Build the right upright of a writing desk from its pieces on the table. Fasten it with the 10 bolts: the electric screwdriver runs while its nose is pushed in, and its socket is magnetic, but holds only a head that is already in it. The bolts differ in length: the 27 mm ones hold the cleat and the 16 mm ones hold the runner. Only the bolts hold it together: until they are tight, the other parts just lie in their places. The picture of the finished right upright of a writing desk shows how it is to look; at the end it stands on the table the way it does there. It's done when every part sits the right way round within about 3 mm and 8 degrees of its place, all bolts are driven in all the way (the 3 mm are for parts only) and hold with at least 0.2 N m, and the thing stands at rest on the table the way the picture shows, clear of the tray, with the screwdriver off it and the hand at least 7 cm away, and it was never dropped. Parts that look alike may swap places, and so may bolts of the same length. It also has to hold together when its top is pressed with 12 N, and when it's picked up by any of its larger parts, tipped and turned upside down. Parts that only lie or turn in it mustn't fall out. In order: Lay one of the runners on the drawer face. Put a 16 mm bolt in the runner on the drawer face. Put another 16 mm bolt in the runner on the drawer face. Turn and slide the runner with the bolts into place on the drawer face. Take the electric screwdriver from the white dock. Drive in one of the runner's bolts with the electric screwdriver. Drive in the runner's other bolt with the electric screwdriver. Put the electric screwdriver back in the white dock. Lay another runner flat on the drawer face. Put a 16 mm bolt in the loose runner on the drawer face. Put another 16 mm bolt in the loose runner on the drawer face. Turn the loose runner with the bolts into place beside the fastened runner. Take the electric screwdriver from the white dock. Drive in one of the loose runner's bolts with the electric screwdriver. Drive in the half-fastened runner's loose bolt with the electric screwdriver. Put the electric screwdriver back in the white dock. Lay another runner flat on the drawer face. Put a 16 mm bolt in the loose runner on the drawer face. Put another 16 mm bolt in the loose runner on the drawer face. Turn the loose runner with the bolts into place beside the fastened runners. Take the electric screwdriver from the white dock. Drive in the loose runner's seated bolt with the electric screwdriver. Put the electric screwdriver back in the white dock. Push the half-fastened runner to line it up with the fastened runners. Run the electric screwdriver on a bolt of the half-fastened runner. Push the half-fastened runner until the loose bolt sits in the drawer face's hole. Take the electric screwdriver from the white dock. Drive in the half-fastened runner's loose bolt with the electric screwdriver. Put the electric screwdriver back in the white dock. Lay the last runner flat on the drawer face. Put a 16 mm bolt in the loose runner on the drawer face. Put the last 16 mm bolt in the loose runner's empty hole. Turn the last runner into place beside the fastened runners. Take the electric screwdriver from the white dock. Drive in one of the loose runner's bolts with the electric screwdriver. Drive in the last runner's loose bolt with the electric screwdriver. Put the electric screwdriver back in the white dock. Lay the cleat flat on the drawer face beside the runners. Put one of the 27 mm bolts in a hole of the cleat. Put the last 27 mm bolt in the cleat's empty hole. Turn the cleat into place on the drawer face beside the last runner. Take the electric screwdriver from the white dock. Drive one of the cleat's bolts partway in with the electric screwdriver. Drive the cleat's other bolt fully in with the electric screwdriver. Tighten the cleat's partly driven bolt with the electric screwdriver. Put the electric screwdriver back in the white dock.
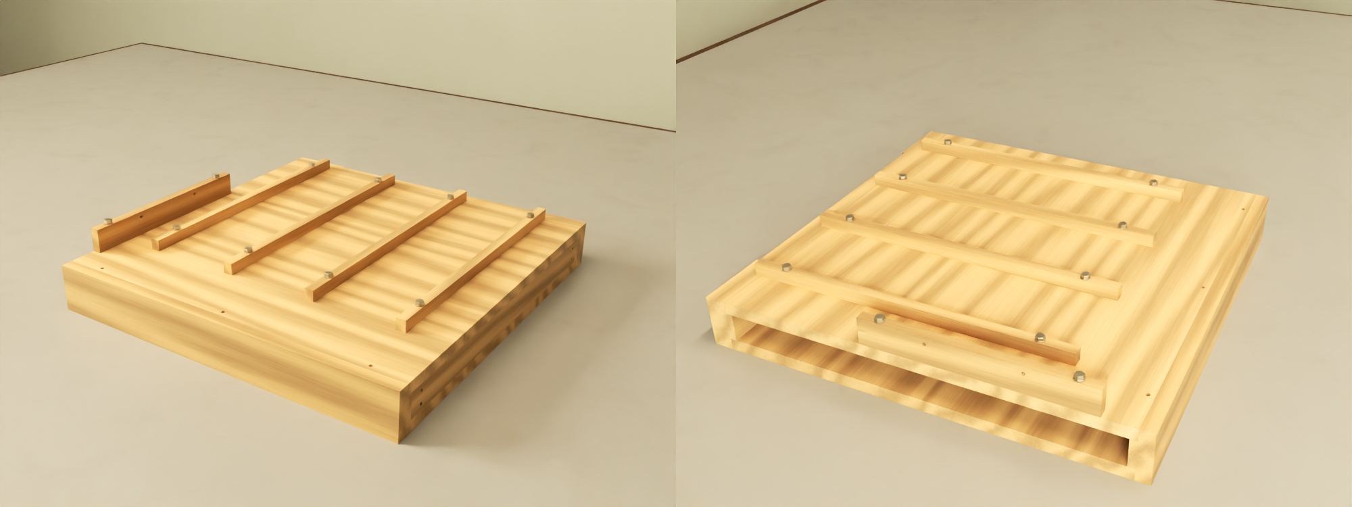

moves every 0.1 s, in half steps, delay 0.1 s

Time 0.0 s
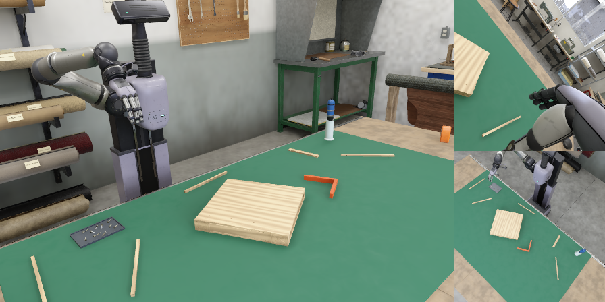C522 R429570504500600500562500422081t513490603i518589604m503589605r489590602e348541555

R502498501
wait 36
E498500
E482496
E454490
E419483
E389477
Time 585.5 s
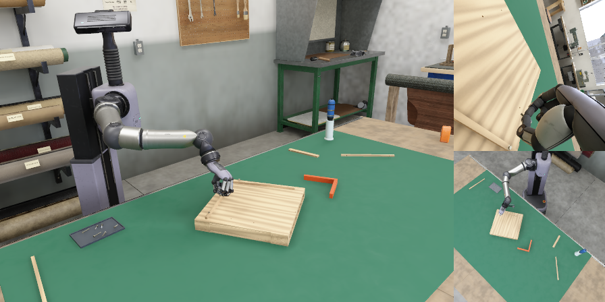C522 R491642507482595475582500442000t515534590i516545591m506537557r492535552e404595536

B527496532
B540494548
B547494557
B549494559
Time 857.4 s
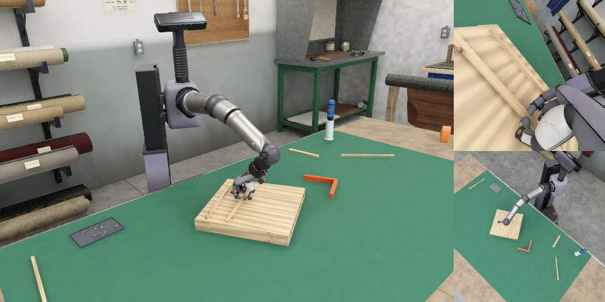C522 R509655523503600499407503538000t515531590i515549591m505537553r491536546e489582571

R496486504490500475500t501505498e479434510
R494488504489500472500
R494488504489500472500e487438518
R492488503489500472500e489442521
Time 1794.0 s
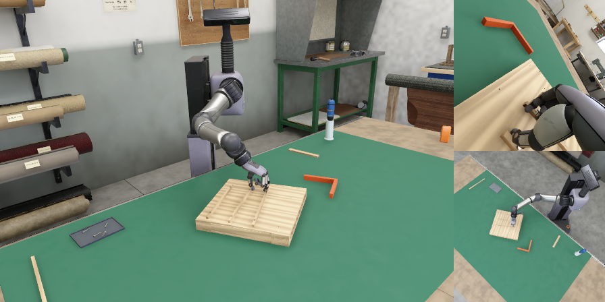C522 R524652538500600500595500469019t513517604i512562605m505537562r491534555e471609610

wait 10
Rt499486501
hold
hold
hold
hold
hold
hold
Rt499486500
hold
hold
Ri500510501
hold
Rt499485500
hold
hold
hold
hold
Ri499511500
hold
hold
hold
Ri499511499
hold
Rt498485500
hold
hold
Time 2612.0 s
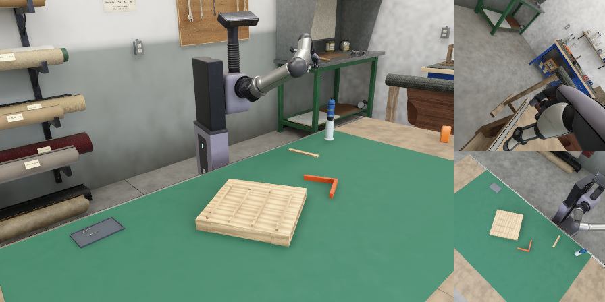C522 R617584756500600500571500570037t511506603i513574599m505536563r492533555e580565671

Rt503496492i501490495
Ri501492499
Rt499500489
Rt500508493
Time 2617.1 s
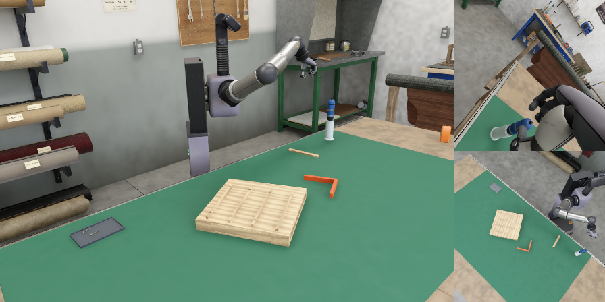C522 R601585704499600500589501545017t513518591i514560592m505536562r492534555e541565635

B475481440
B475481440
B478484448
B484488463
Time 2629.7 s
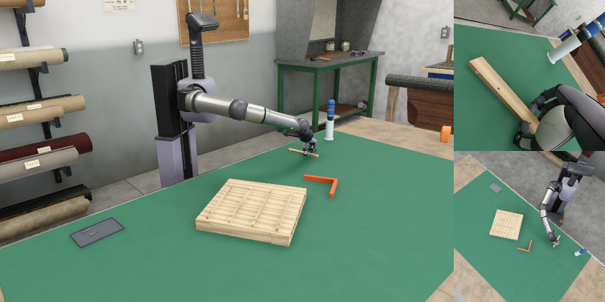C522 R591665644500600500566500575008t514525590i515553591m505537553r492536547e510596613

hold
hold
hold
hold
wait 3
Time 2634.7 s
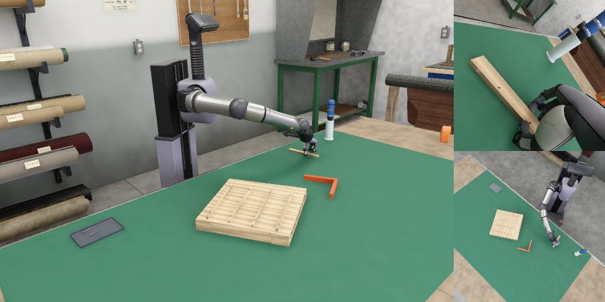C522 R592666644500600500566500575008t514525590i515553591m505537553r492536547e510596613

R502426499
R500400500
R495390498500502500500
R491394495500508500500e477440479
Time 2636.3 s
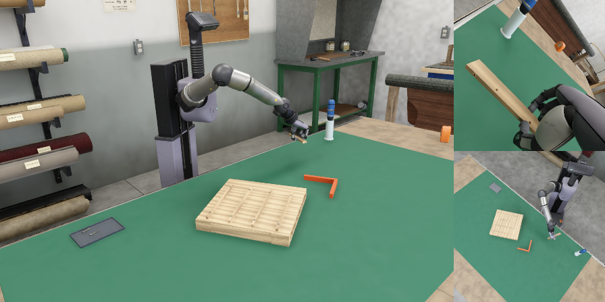C522 R578642631497600500598503520007t514525590i515553591m505537553r492536547e495560609

R460498464499552503500
R460496464499552503500
R461494466499552503500
R461494466499552503500
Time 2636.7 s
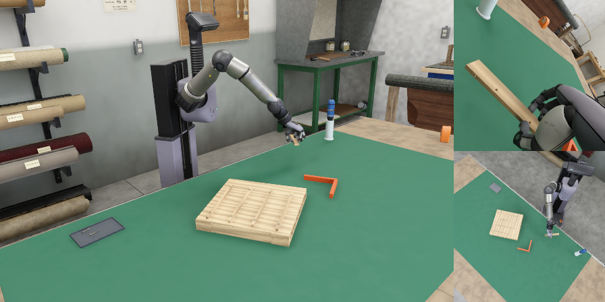C522 R571642626496600501600504492007t514525590i515553591m505537553r492536547e495547622

R461494466498552501500
R461496466498550501500
R461498466498550501500
R459498467500550500500
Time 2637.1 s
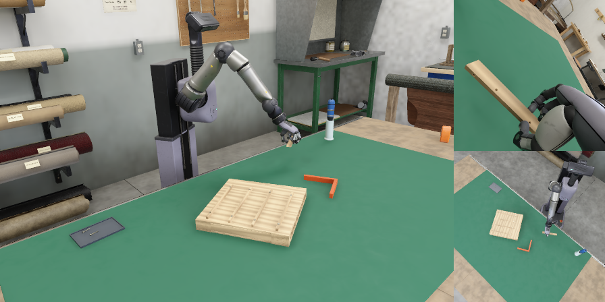C522 R565642620496600502593505465007t514525590i515553591m505537553r492536547e497541638

R459498467501550502500
R459496467501550502500
R462496468501550502500
R462496468501552502500
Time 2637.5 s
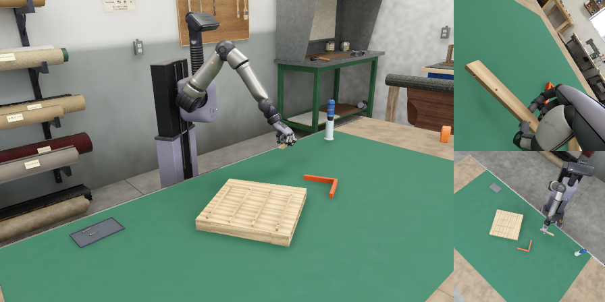C522 R559642615496600504580506441007t514525590i515553591m505537553r492536547e498540648

R462496468501552502500e503500525
R461496466501550502500
R463498465501550502500
R462498463501550502500
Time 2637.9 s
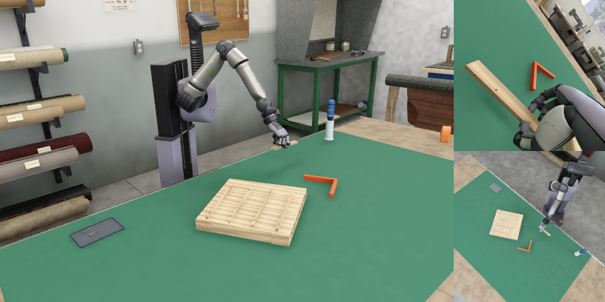C522 R553641609496600506561507421007t514525590i515553591m505537553r492536547e499540653

R461498466501550502500t501505498
R459498467500550500500e501502504
R459498467500550500500
R459498467500550500500
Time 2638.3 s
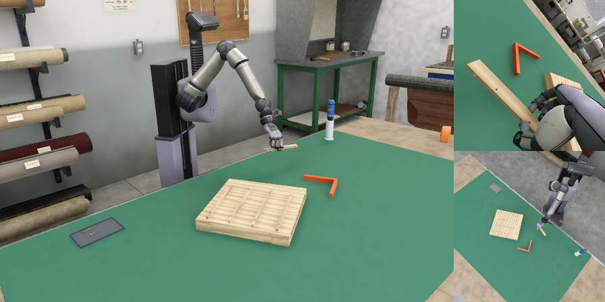C522 R547641604497600507537508407007t514525590i515553591m505537553r492536547e499540654

R459498467501550502500
R462498468501550502500
R464498469503550501500
R465498471503546501500
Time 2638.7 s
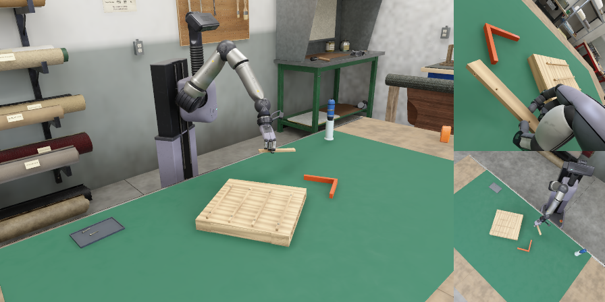C522 R541641598499600508511508401007t514525590i515553591m505537553r492536547e500541653

R472500479501536502500
R482500488
R491498495
hold
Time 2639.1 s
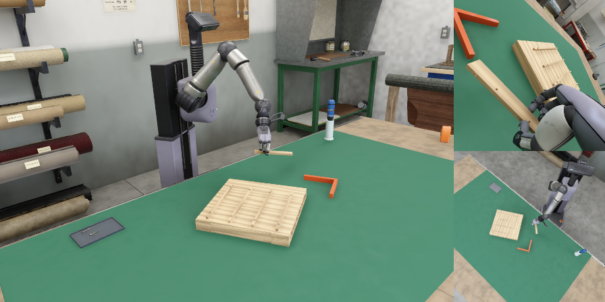C522 R537641595500600509492509401007t514525590i515553591m505537553r492536547e500541652

hold
R501498502499500498500
R501498502
hold
hold
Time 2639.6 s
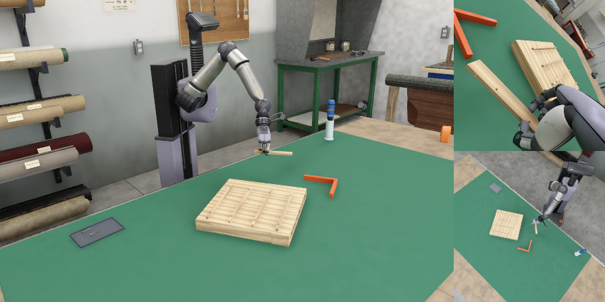C522 R537641594500600509492509401007t514525590i515553591m505537553r492536547e500541652

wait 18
B500499499
B498495490
B494488473
B490480456
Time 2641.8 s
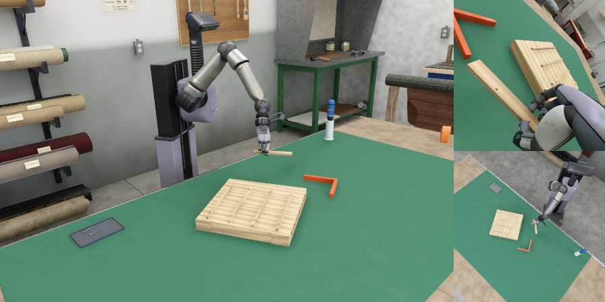C522 R536641593501600509491509401007t514525590i515553591m505537553r492536547e499541651

B487474445
B486472440
B487473443
B489478454
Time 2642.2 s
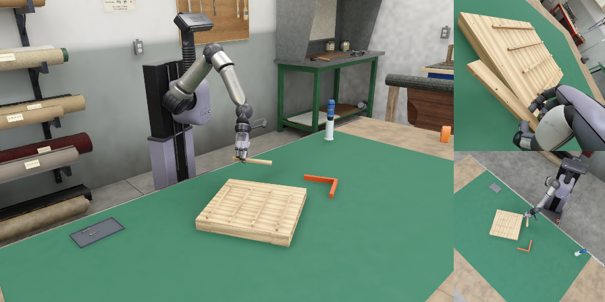C522 R510641574502600509475509403007t514525590i515553591m505537553r492536547e483541637

B493486470
B497495487
hold
hold
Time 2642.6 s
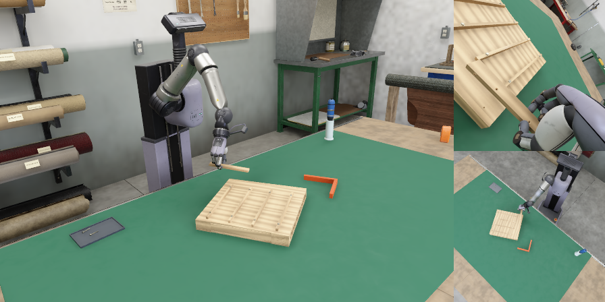C522 R491641564503600508466509406007t514525590i515553591m505537553r492536547e471541629

hold
hold
hold
hold
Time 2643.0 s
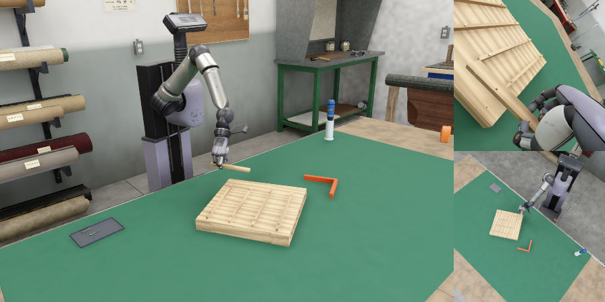C522 R492641564503600508466509406007t514525590i515553591m505537553r492536547e472541629

hold
hold
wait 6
Re489494488
Re475488469
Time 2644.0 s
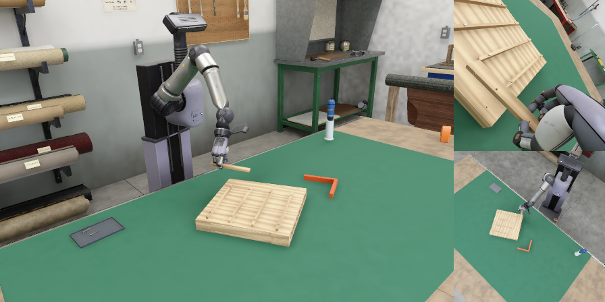C522 R492641564503600508466509406007t514525590i515553591m505537553r492536547e472541629

Re459484451
Re448484439
Re439488428
Re432494421
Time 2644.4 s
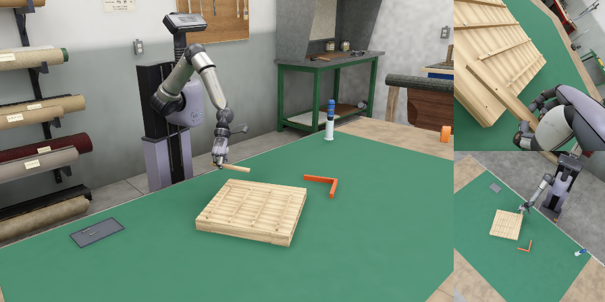C522 R492641564503600509466509406007t514525590i515553591m505537553r492536547e466539623

Re425502411
Re418512406
R501498502e416524403
Re415538401
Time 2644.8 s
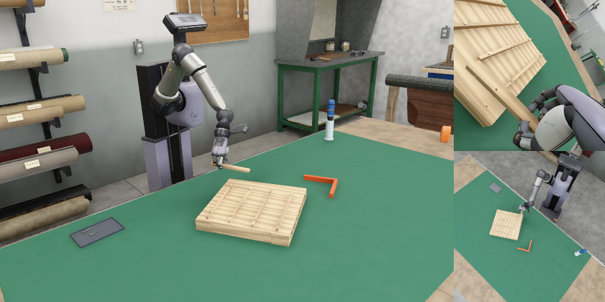C522 R492641564503600509466509406007t514525590i515553591m505537553r492536547e455539610

Re415552401
Re417566405
Re421578409
Re427588417
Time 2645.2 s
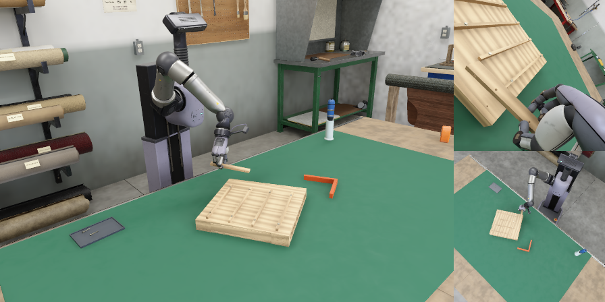C522 R492641564503600509466509406007t514525590i515553591m505537553r492536547e442546594

Re434596427
Re442600438
Re453594450
hold
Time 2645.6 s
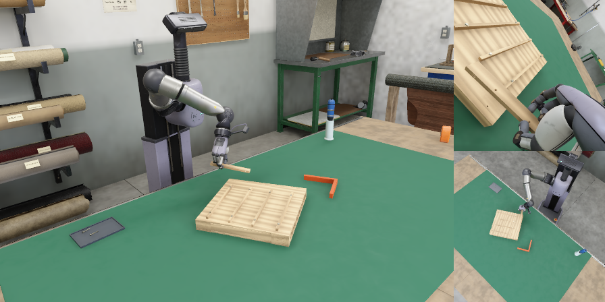C522 R492641565503600509467509406007t514525590i515553591m505537553r492536547e431560582

R499498498
hold
hold
hold
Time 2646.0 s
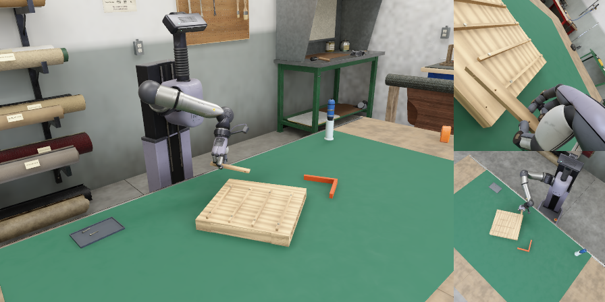C522 R492641564503600508466509406007t514525590i515553591m505537553r492536547e428568578

hold
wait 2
R497516500503500498500
R495538496508502497500e494524492
R496550495520502493500
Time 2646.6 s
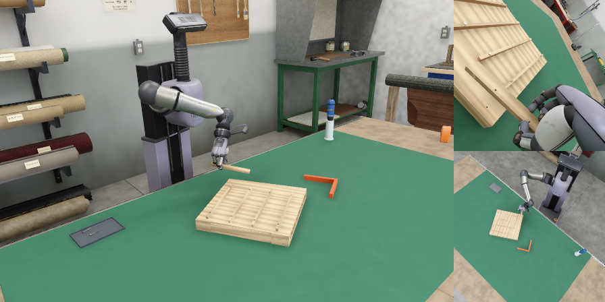C522 R492642564503600509466510406007t514525590i515553591m505537553r492536547e428568578

R496548495529502489500
R499536498538500484500
R497526500544500482500
R497514500546500481500
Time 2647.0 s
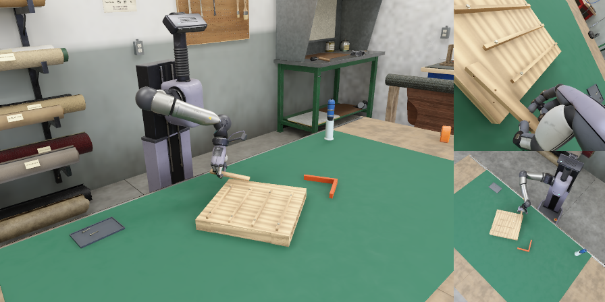C522 R492649564509596525467526410007t514525590i515553591m505537553r492536547e425573577

R499508498546500481500
R500506500546500481500
R502504499546500481500
R499504498547500483500
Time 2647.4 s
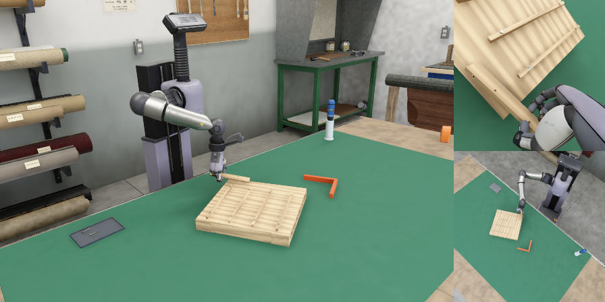C522 R492651564518586548470551419007t514525590i515553591m505537553r492536547e419577576

R499504498547500483500
R499504498546500481500
R499504498546500481500
R502502499546500481500
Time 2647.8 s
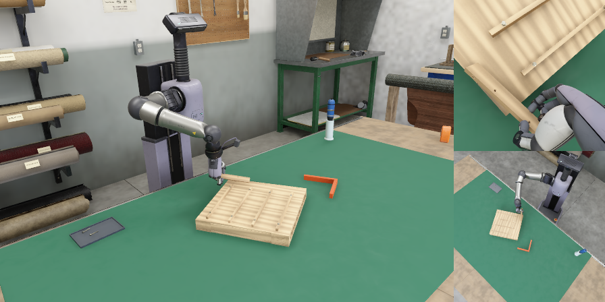C522 R492651564525569568476573435007t514525590i515553591m505537553r492536547e417581575

R502502499546500481500
R500502500547500480500
R500502500549502482500
R500502500547502483500
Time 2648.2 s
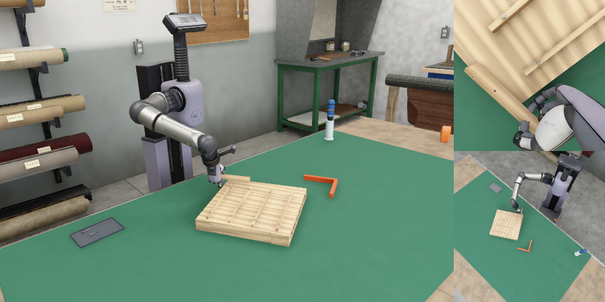C522 R492651565531546583484589456007t514525590i515553591m505537553r492536547e418585575

R500502500546500481500e521538495
R500502500543500481500
R498502501540500483500
R500500503531500487500
